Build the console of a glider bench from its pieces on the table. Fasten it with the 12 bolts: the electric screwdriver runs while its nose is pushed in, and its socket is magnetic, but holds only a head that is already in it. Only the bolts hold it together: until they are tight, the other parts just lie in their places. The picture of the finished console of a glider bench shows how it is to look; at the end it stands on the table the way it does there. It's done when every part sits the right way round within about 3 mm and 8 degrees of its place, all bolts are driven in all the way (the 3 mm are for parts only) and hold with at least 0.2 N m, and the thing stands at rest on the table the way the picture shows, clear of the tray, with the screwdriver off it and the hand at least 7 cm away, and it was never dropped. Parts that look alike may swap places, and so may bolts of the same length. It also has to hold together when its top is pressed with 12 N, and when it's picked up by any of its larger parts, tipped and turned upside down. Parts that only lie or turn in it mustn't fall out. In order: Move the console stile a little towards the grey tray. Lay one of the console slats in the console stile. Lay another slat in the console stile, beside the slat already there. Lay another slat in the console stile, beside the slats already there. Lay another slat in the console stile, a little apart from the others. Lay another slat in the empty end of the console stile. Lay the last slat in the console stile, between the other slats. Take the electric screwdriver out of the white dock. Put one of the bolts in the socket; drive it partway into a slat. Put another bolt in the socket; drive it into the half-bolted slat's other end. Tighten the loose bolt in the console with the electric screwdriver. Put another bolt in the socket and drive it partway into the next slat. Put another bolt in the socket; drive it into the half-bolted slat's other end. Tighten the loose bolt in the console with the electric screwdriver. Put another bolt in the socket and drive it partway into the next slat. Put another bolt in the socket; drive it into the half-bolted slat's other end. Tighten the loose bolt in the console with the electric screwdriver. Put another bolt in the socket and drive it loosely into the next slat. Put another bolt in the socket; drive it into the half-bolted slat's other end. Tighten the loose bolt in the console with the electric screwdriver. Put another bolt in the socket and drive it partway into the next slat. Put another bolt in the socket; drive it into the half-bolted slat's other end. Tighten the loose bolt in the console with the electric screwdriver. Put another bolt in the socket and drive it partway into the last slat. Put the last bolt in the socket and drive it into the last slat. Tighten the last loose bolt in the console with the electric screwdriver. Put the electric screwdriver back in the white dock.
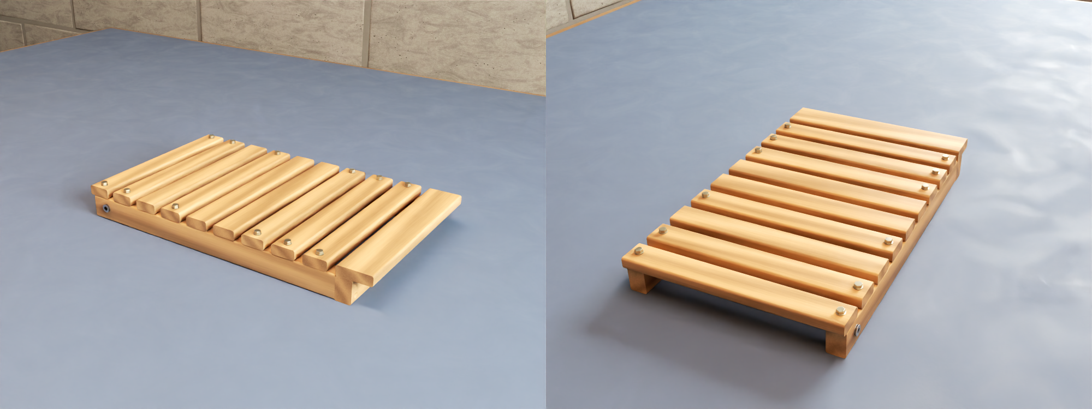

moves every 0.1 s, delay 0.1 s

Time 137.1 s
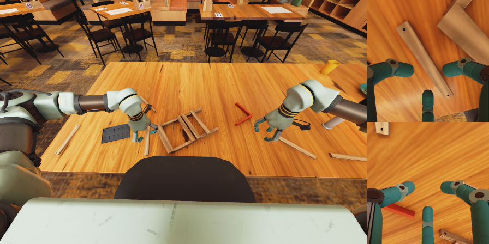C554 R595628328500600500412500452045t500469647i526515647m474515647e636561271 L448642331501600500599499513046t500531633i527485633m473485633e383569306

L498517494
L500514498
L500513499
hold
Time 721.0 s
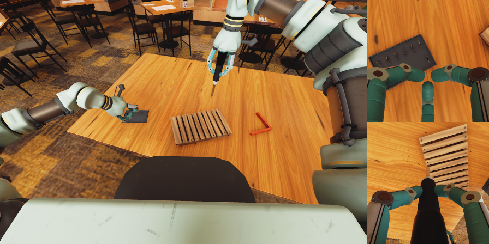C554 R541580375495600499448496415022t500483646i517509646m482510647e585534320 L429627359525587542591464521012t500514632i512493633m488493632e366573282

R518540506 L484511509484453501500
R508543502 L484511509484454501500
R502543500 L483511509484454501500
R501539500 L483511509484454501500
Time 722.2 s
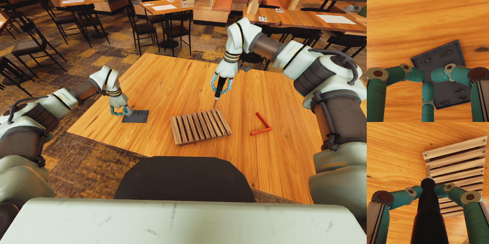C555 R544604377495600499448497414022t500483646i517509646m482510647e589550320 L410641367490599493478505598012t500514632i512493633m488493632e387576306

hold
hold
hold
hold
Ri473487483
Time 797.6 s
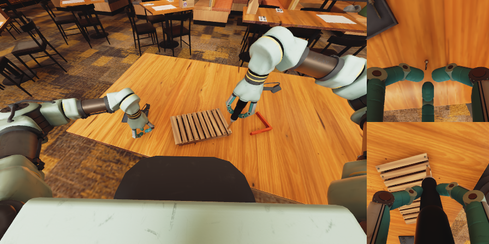C554 R553598335500600500448500415022t500483646i520511647m484508647e614550303 L443648338500600500600500503014t500515632i513492633m487493633e383575304

Rt502519490i471484481 L498516498
Rt502519490 L499512498
Rt502519490 L499507498
Rt502519490
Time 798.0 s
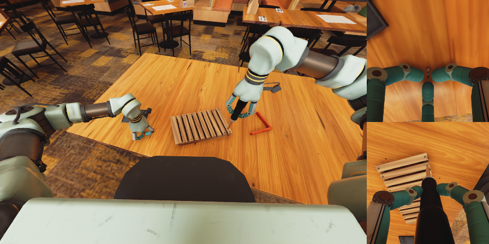C554 R553598335500600500448500415022t500483646i520511647m484508647e614550303 L443652338500600500600500501014t500515632i513492632m487493632e383577303

Rt502519489i470484480
Rt502519489 Lt500499501i499501501m501500501
Rt502519490 Lt500496501i496502501m504502501
Rt502519490i471485481
Rt502519490 Lt500495500i496502500m504502500
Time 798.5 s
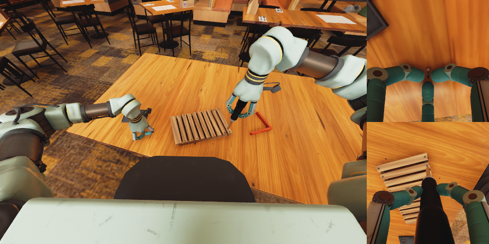C554 R553598335500600500448500415022t500483646i520511647m484508647e614550303 L443652339500600500600500501008t500512633i511494633m490494633e383577303

Rt502519490 Lt500495500i496503500m504502500
Rt502519489i470484480 Li496502500m504502500
Rt502519489 Lt500496500i496502500m504502500
Rt502519490 Lt500496500i496502500m504502500
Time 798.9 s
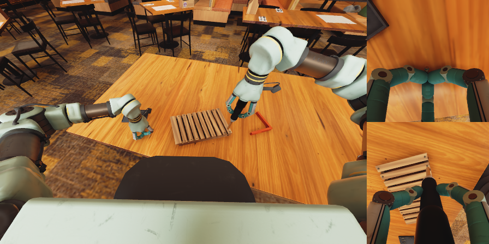C554 R553598335500600500448500415022t500483646i520511647m484508647e614550303 L443652339500600500600500501000t500508632i507496632m493496632e383577303

Rt502519490i471484481 Lt500499499i498501499m502501499
Rt502519490 Lt500498497i496503496m504503496
Rt502519490
Rt502519490 L499496498t500496498m505503497
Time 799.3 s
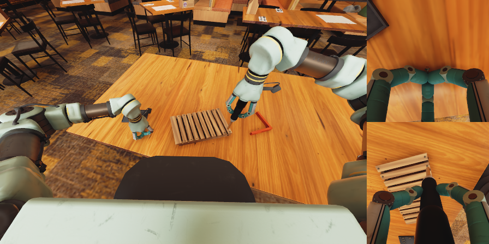C554 R553598335500600500448500415022t500483646i520511647m484508647e614550303 L443652338500600500600500501000t500508632i507496632m493496632e383577303

Rt502519489 L499486499t500496499i496502498
Rt502519489 L499477499
Rt502519489 L500472500i495503497
Rt502519490 L500477500
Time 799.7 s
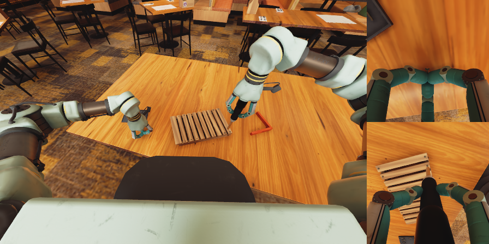C554 R553598335500600500448500415022t500483646i520511647m484508647e614550303 L442645338500600500600500501000t500507633i507496633m493496633e382574303

Rt502519490 L500486500
Rt502519490
Rt502519490
Rt502519489
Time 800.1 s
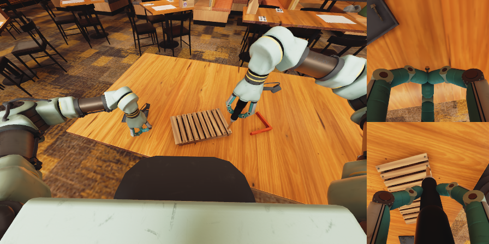C554 R553598335500600500448500415022t500483646i520511647m484508647e614550303 L442643339500600500600500501000t500507633i507496633m493496633e382572304

Rt502519489
Rt502519489
Rt502519490
Rt502519490
Rt502519490
Rt502519490
Rt502519489
Rt502519489m525489484 Li495504496
Rt502519489
Rt502519489
Rt502518490
Rt502518490
Rt502519490
Rt502519490i470484480
Rt502518490
Rt502518490
Rt502519490i471484481
Rt502519490
Rt502518490
Rt502518489
Rt502518490i470484480
Rt502518490
Rt502518490
Rt502518490
Rt502518490
R500489499t502518490 L500491499
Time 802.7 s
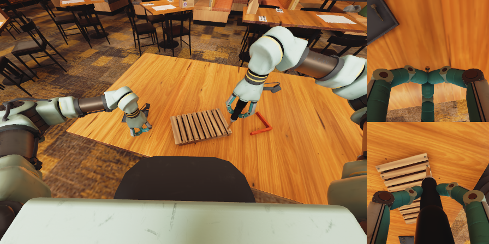C554 R553598335500600500448500415022t500483646i520511647m484508647e614550303 L442643339500600500600500501000t500507633i507496633m493496633e382572304

R500473499t502518490 L500476498
R498454499t502518490i471485481 L503463499505504495500
R495439498t502518490 L508458499513512487500
R484434499500502500500t502518490 L514460499522521478500
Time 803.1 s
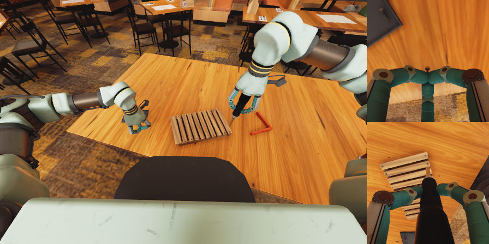C555 R552586335500600500448500415022t500483646i520511647m484508647e613543303 L443634339505600505600495496000t500507633i507496633m493496633e379568302

R470439503499504500500t502518490i470484480 L518463500529527472500
R454451506499508500500t502518490 L521465502532530469500
R442465507499510500500t502518490 L523466503532530467500
R438475507500511501500t502518490 L523467505530526466500i495503496
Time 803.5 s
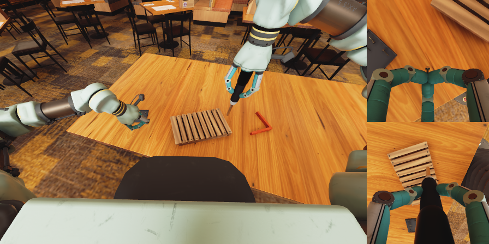C554 R537568338500600499441499419022t500483646i520511647m484508647e601531311 L453621340548583530583468455000t500507633i507496633m493496633e367570286

R439482506500511501500t502518490 L521469505525520464500
R442485505500511501500t502518490 L518471506521515464500e490520467
R445486506500510501500t502518490 L516473507518512464500e498531474
R448487507500509501500t502518490 L515476507516511466500e507547479
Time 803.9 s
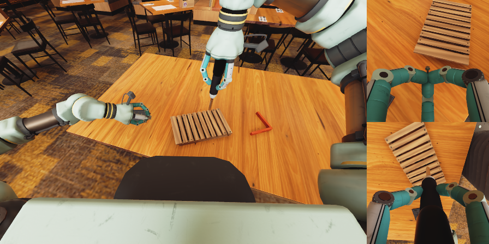C554 R517564340499600499431498427022t500483646i520511647m484508647e584527319 L460611342581548533556454431000t500507633i507496633m493496633e363576274

R446487508500509501500t502518490 L517479508515510467500e518563485
R440485509500510501500t502518490 L522481509515510467500
R435483510500511501500t502518490e432491508 L525485509512507473500
R433483510500512501500t502518490 L527491510508504483500
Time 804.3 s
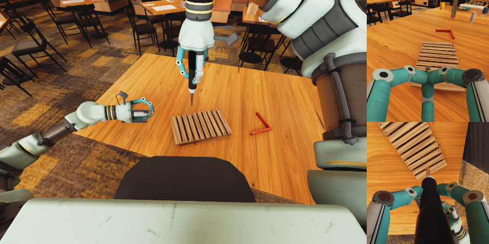C554 R497559344498600498423497436022t500483646i520511647m484508647e564524322 L468604345595514529532450419000t500507633i507496633m493496633e370596270

R434484509500512501500t502518490 L523496507
R437484507501511501500t502518490
R447487505501509501500t502518490
R461490504501507501500t502518490 L503499499
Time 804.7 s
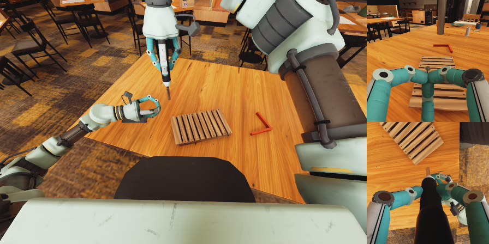C555 R478556346498600498417497445022t500483646i520511647m484508647e541520321 L472604346595510528529450418000t500507633i507496633m493496633e375601273

R477498503t502518490
R491508502t502518490
R500515501t502518490
R503519500t502518490
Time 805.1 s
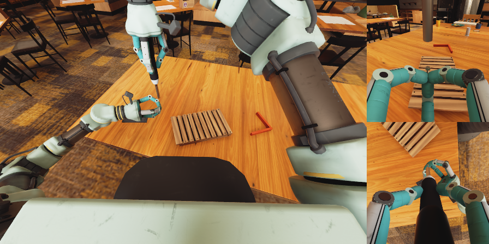C554 R473559348497600499415497448022t500483646i520511647m484508647e535521321 L473604347595510528529450418000t500507633i507496633m493496633e375601273

R502515500t502518490
Rt502518490 L500498499
R501502498t502518490
Rt502518490
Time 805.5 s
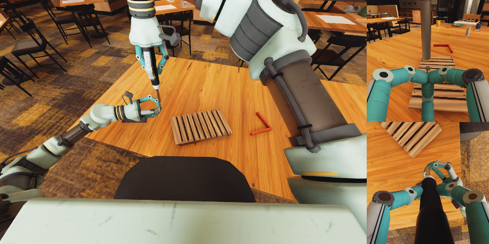C555 R473562348497600499415497448022t500483646i520511647m484508647e536524322 L473604347595510528529450418000t500507633i507496633m493496633e375601273

Rt502518490
Rt502518490
Rt502518490
Rt502518490
Rt502518490
Rt502518490
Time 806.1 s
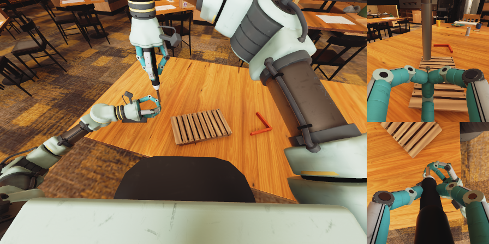C554 R473562348497600499415497448022t500483646i520511647m484508647e537524322 L472604347595510528529450418000t500507633i507496633m493496633e375601273

Rt502518490
Rt502518490
Rt502518490
Rt502518490
Rt502518490
Rt502518490
Rt502518490
Rt502518490
Rt502518490
Rt502518490
Rt502518490
Rt502518490
Rt502518490
Rt502518490
Rt502518490
Rt502518490m525490485
Rt502518490
Rt502518490
Rt502518490
Rt502518490
Rt502518490
Rt502518490
Rt502518490
Rt502518490
Rt502518490
Rt502518490
Rt502518490
Rt502518490
Rt502518490i471483480
Rt502518490 L502498499
Rt502518490 L503496499
Rt502518491 L504495500
Rt502518491 L504493500
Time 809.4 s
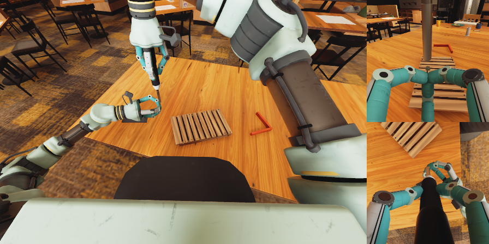C554 R473562348497600499415497448022t500483646i520511647m484508647e537524322 L473604347595510528529451418000t500507633i507496633m493496633e375601274

Rt502518491 L504493500
Rt502518490i470484480
Rt502518490
Rt502518490
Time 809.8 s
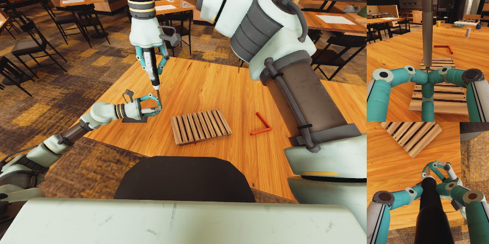C554 R473562348497600499415497448022t500483646i520511647m484508647e537524322 L474602347595510528529450418000t500507633i507496633m493496633e375601274

Rt502518490
Rt502518490
Rt502518490
Rt502518490
Rt502518490
Rt502518490
Rt502518490
Rt502518490
Rt502518490
Rt502518490
Rt502518490
Rt502518490
Rt502518490
Rt502518490m524489485
Rt502518490
Rt502518490 L501498498
Rt502518490 L500497498
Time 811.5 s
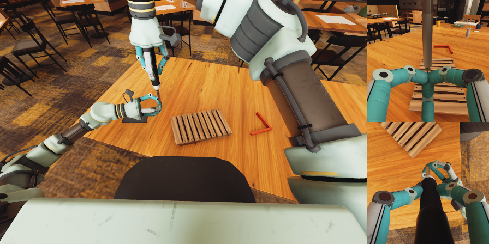C554 R473562348497600499415497448022t500483646i520511647m484508647e537524322 L474602347595510528529450418000t500507633i507496633m493496633e375601274

Rt502518490
Rt502518490 L501497499
Rt502518490 L502496499
Rt502518490
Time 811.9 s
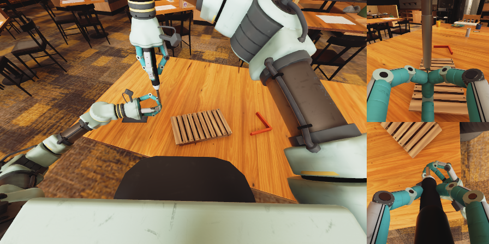C554 R473562348497600499415497448022t500483646i520511647m484508647e537524322 L474602347595510528529450418000t500507633i507496633m493496633e375600274

Rt502518490 L502495499
Rt502518490 L501495499
Rt502518490 L501495499500500500500
Rt502518490
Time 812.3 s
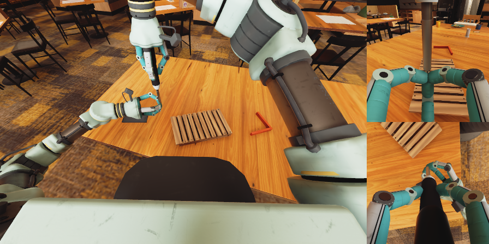C554 R473562348497600499415497448022t500483646i520511647m484508647e537524322 L474601347595510528529450418000t500507633i507496633m493496633e374600275

Rt502518490
Rt502518490 Lt500496497m506504496
Rt502518490 Lt500495497i494504495m507504495
Rt502518490 Lt500495496i493504494
Rt502518490 Lt500494496m508505494
Rt502518490
Rt502518490
Rt502518490 Li492505494
Rt502518490m525490485
Rt502518490
Rt502518490
Rt502518490
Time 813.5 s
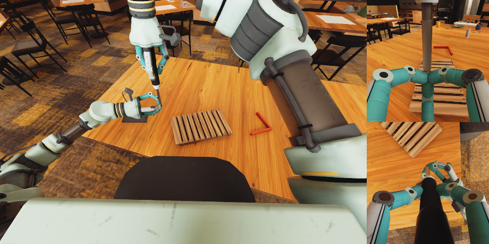C554 R473562348497600499415497448022t500483646i520511647m484508647e537524322 L474601347595510528529450418000t500507633i507496633m493496633e374600275

Rt502518490
Rt502518490
Rt502518490
Rt502518490 L501499499
Rt502518490 L501500499
Rt502518490 L500500499
Rt502518490
Rt502518490 L499499499
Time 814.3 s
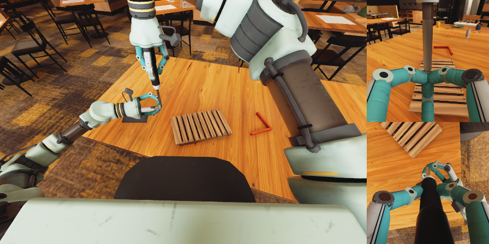C554 R473562348497600499415497448022t500483646i520511647m484508647e537524322 L473601347595509528529450418000t500507633i507496633m493496633e375600275

Rt502518490
Rt502518490 L500498499t500496497i495503496m505503496
Rt502518490 L501497499
Rt502518490 L501495499
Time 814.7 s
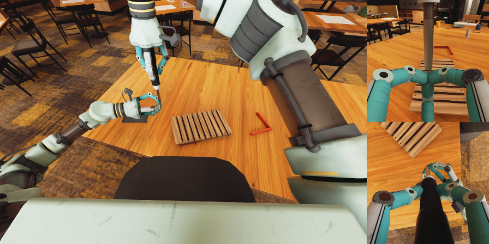C554 R473562348497600499415497448022t500483646i520511647m484508647e537524322 L473601347595509528529450418000t500507633i507496633m493496633e374600275

Rt502518490
Rt502518490
Rt502518490
Rt502518490
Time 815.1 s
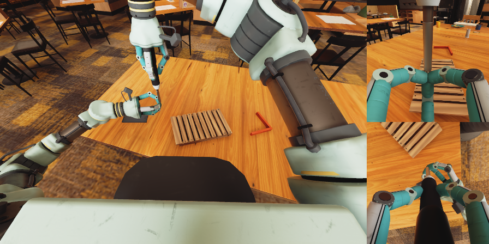C554 R473562348497600499415497448022t500483646i520511647m484508647e537524322 L473600347595510528529450418000t500507633i507495633m493496633e374599275

Rt502518490
Rt502518490
Rt502518490
Rt502518490
Rt502518490
Rt502518490
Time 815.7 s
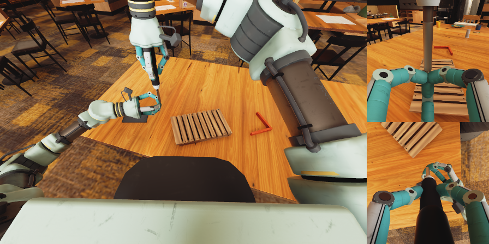C554 R473562348497600499415497448022t500483646i520511647m484508647e537524322 L473600347595510528529450418000t500507633i507495633m493496633e374599275

Rt502518490
Rt502518490
Rt502518490
Rt502518490
Rt502518490
Rt502518490
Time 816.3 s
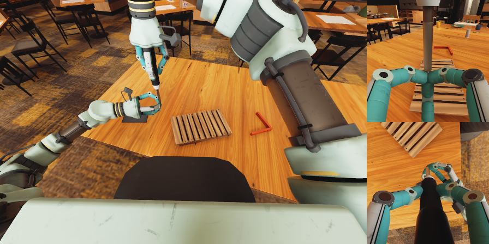C554 R473562348497600499415497448022t500483646i520511647m484508647e537524322 L473600347595510528529450418000t500507633i507495633m493496633e374599275

Rt502518490 L502499499t500497498i495503497
Rt502518490 L501500498i496503497m504503497
Rt502518490 L501501498
Rt502518490 L501503498t500498499i497502498m503502498
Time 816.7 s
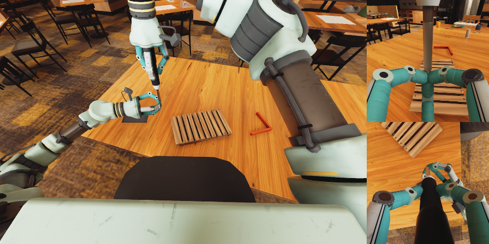C554 R473562348497600499415497448022t500483646i520511647m484508647e537524322 L473600347595509528529450418000t500507633i507496633m493496633e374600275

Rt502518490 L501505498
Rt502518490 L502507498
Rt502518490 L501507498
Rt502518490 L501505498
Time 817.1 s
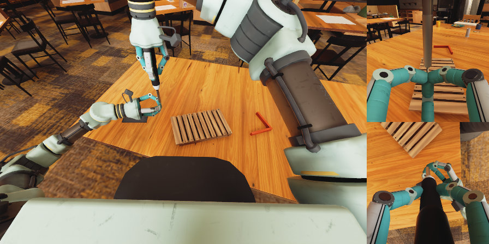C554 R473562348497600499415497448022t500483646i520511647m484508647e537524322 L473603347595510528529450418000t500507633i507496633m493496633e375601274

Rt502518490i471484480 L501503498
Rt502518490 Li498502498
Rt502518490 L501498499
Rt502518490
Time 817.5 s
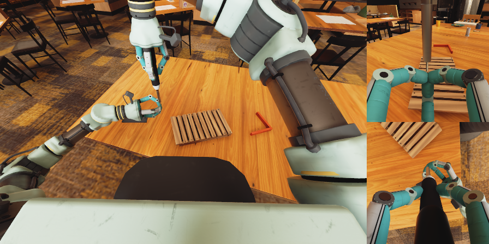C554 R473562348497600499415497448022t500483646i520511647m484508647e537524322 L473604347595509528529450418000t500507633i507496633m493496633e375602274

Rt502518490
Rt502518490
Rt502518490
Rt502518490
Rt502518490
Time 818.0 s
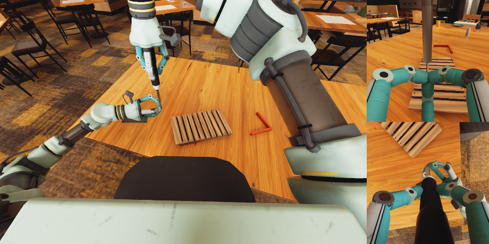C554 R473562348497600499415497448022t500483646i520511647m484508647e537524322 L473604347595510528529450418000t500507633i507496633m493496633e375601274

Rt502518490 L499499499
Rt502518490 L499500500
Rt502518490 L499500500
Rt502518490
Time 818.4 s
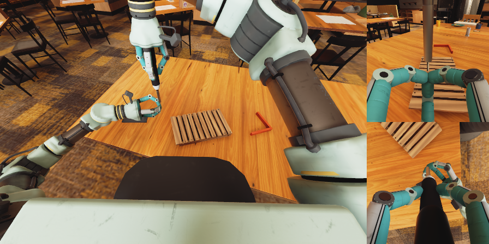C554 R473562348497600499415497448022t500483646i520511647m484508647e537524322 L473604347595510528529450418000t500507633i507496633m493496633e375602273

Rt502518490
Rt502518490
Rt502518490
Rt502518490
Rt502518490
Rt502518490
Rt502518490
Rt502518490
Rt502518490
Rt502518490
Rt502518490
